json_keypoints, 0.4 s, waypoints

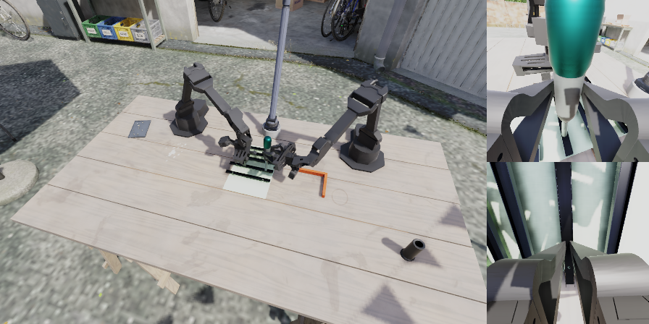R 289 -67 792, 0 0 -100, 100 0 0, 5. L 290 38 901, -30 -92 -26, -95 31 0, 29. Camera 1066 196 1683, -64 -22 -73, -29 96 -3
{"right": {"points": [289.3, -66.7, 911.9, 276.7, -66.9, 791.9, 302.0, -66.9, 791.9]}, "left": {"points": [325.6, 148.5, 931.8, 266.4, 45.7, 901.1, 313.0, 30.6, 901.1]}}

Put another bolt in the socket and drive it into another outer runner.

{"right": {"points": [289.4, -66.6, 912.1, 276.8, -66.8, 792.1, 302.1, -66.8, 792.1]}, "left": {"points": [325.6, 148.3, 931.2, 271.3, 44.0, 900.4, 308.4, 32.0, 900.3]}}
